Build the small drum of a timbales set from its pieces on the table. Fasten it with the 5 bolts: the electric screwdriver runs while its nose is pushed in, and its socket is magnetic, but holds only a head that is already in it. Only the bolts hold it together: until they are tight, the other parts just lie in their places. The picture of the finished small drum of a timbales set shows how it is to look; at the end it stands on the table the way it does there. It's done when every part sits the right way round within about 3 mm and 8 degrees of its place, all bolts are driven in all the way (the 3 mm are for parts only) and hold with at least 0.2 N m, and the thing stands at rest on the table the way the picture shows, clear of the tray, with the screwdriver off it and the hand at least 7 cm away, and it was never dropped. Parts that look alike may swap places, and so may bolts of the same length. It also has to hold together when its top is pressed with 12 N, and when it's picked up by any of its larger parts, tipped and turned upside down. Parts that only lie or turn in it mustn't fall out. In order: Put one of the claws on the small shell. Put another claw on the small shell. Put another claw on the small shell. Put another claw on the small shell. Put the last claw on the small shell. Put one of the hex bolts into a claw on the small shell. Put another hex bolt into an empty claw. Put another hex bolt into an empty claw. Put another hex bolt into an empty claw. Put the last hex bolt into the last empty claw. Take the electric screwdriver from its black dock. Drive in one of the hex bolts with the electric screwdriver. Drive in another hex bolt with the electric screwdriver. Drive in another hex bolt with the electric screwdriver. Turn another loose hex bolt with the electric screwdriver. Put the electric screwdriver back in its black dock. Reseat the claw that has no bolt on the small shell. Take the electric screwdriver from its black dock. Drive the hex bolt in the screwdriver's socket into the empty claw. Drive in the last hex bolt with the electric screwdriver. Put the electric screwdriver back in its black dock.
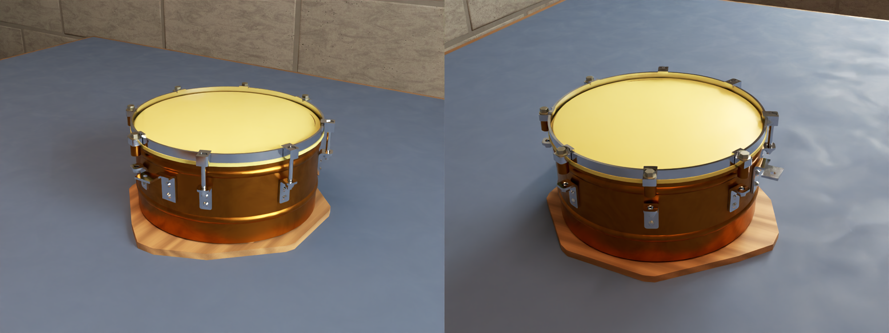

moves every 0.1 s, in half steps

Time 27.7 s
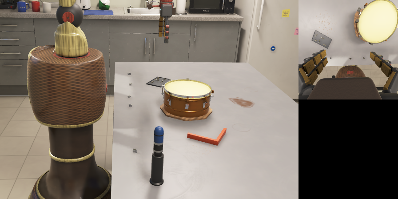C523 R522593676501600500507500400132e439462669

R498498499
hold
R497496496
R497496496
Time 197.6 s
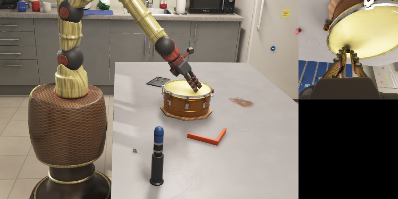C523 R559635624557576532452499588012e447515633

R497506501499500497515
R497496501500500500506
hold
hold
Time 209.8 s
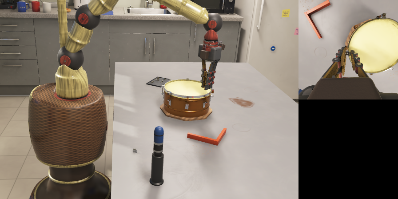C523 R570629614500600500434499575015e473525635

R502512496501514498500
hold
hold
R497496501
hold
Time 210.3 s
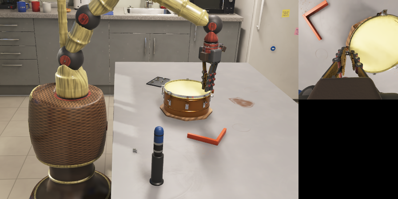C523 R571630613500600501437499578015e474526635

hold
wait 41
R498500499
R500506496498502499500
R503510495
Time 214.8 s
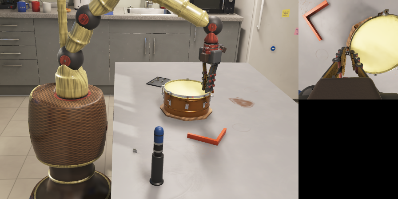C523 R571632612500600500438500578015e475526634

R502512496
R500512500
R499512502
R499508502
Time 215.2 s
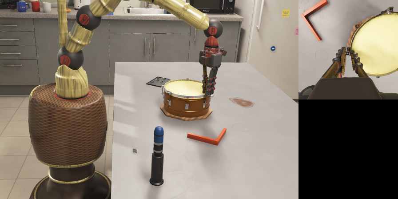C523 R572635612500600500438500578015e476528634

R497506501
R496504503
R496502503
hold
R496502504
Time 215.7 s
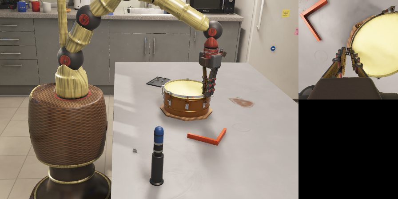C523 R572636612500600500438500578015e476528634

hold
hold
hold
hold
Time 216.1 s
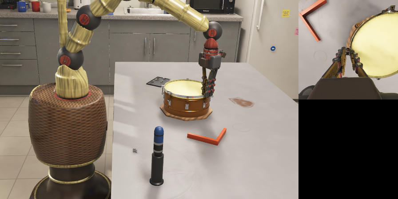C523 R571637613500600500438500578015e476528634

hold
hold
R496494503
hold
R496496503
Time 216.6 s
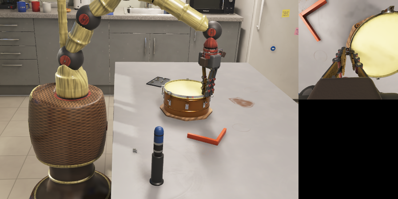C523 R571637613500600500438500578015e476528634

R497500501
R497502501
R497502501
hold
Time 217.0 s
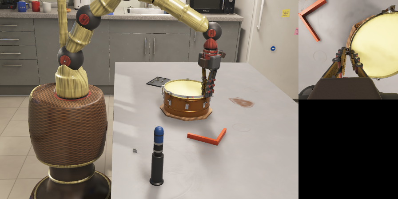C523 R571638613500600500438500578015e476528634

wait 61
R499496502500500500514
R499496502500500500509
hold
hold
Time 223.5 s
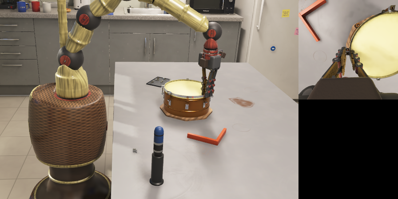C523 R571638613500600500438500578015e476528634

hold
hold
R497494501500500500507
R496480500500496500500
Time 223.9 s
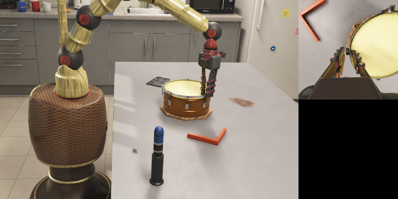C523 R571637613500600500438500578024e476528634

R493462496500490500500
R480452486502470501500
R470456471504448502500
R462466461504436502500
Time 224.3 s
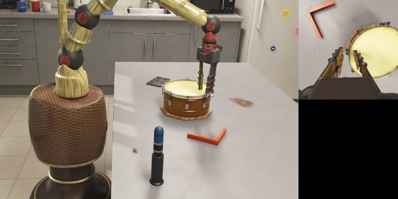C523 R567629610500600501422499563032e472525633

R455476455504432502500
R453488456504430500500
R450492457504430500500
R451496455503430499500
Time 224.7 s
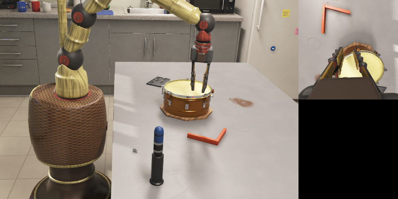C523 R557626600499600504401498515032e466521630

R452500453503430499500
R454504454504432500500
R455506455505432498500
R454506454504432497500
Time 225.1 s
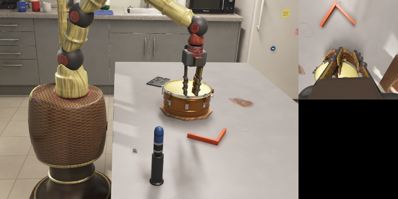C523 R547628589498600506407500464032e461520625

R452508453504432497500
R450512452504432496500
R450512452504434496500
R447514453504434496500
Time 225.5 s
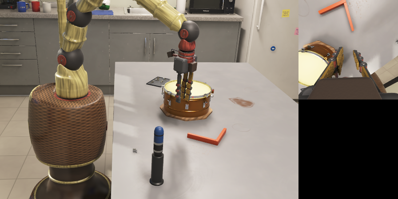C523 R537631578498600508436505424032e457519621

R448516456504434496500
R449518454504434493500
R451516451504434493500
R449516450504434493500
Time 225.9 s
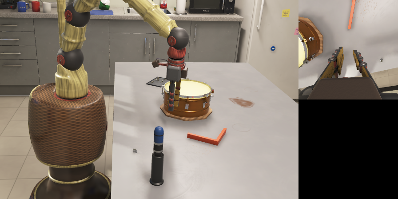C523 R526635566499599510480510403032e453520616

R450518452504434493500
R453518452504434491500
R455518448504436491500
R453518447503436490500
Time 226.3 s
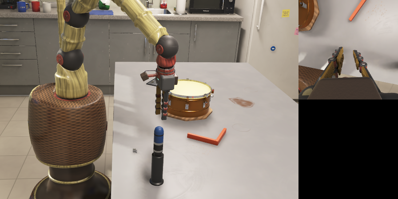C523 R516640554499599514529513405032e451522609

R449520450503436490500
R450522452504436488500
R454528452504436488500
R456528453502436487500
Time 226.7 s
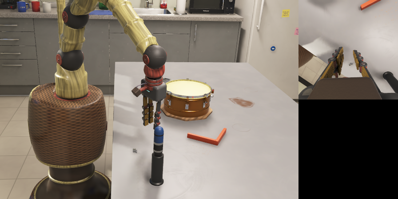C523 R507646543501599516571511430032e449525602

R454528454502436487500
R452528453502436487500
R454532454500438487500
R460530460500446487500
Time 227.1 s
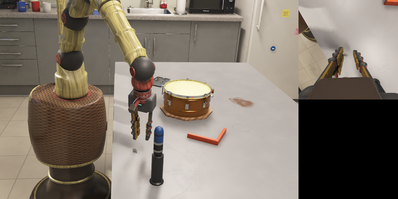C523 R498653532502598518596504471032e447529594

R466528470500456491500
R477524479498474495500
R483524489
R490514497
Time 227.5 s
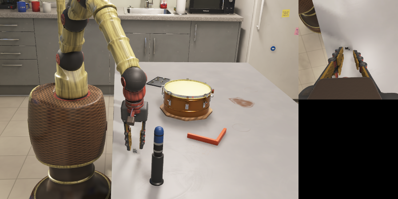C523 R492660527503598519600499491032e446532589

R496502500500500500500
R499494502
hold
hold
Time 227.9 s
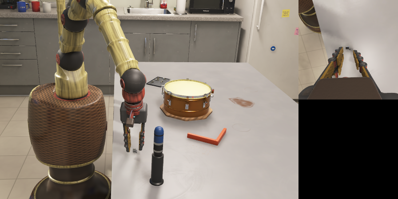C523 R492660527503598519600499491032e446533588

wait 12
R499498502500500500496
R501502503
R500504504
R497504505498498499506
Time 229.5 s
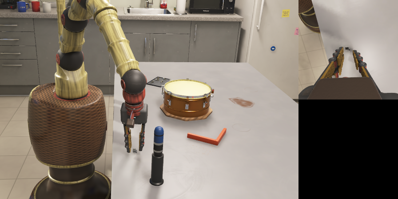C523 R492661527502598519600499491028e446533588

R496504507
R497506505
R498508504
R499508502
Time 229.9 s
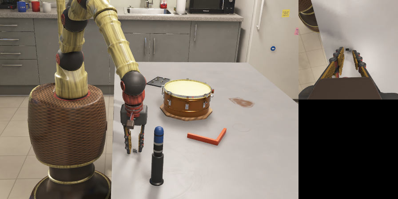C523 R492663528503598519600499492028e446533588

R499506502
R499506502
R497504501
R497502501
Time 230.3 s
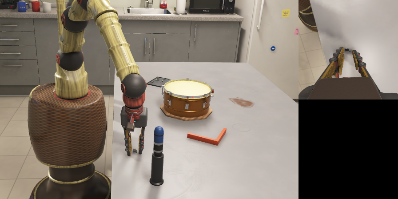C523 R492665528502598519600499492028e447534588

R499496502
hold
hold
hold
hold
hold
R497496501
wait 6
R496496503
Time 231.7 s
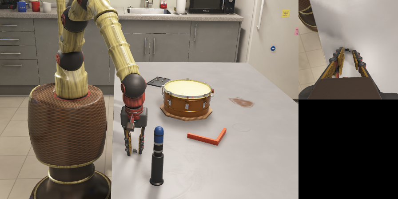C523 R492665528503598519600499492028e447534588

R496496504500500500472
hold
hold
hold
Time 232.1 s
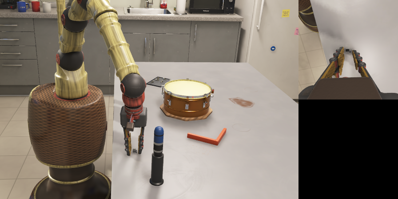C523 R492665528502598519600499492025e447534588

hold
hold
hold
hold
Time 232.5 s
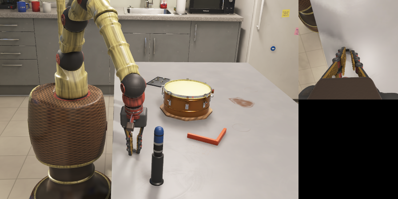C523 R492665528502598519600499492015e447534588

hold
hold
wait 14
R500486504500504500500
R503470508500510500500
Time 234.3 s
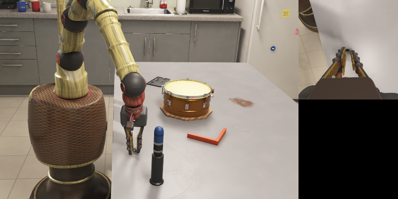C523 R492663528503598519600499490015e446534588

R509456518502526501500
R515450532504546500500
R521452542508560502500
R525456548510564503500
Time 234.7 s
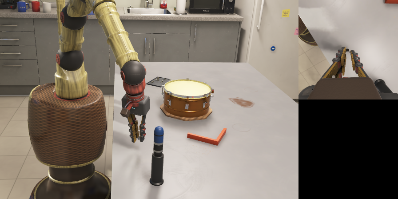C523 R496654535509598520590501456015e444528594

R529460550511566501500
R532462552513566502500
R532464552514566503500
R532466552516566504500
